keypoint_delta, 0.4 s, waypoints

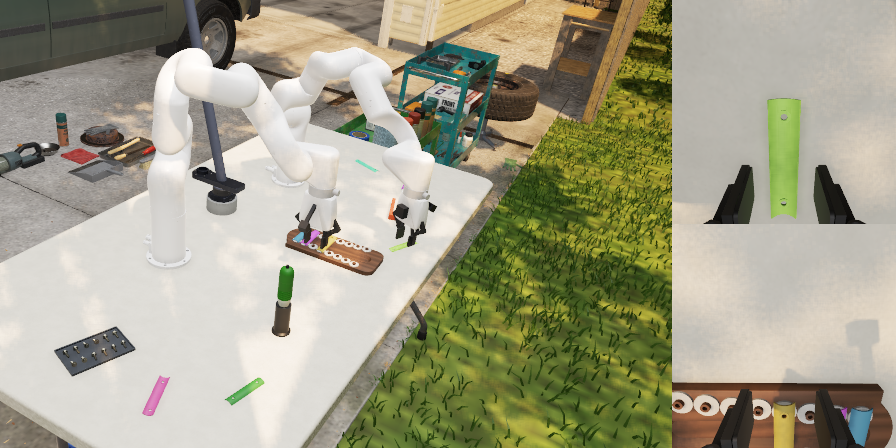R 56 923 1529, 0 100 1, -91 0 42, 45. L 346 966 1673, 0 100 0, 62 0 -78, 45. Camera 1010, 6 49 87, 99 -12 0

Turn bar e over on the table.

L502506499487499517515499482
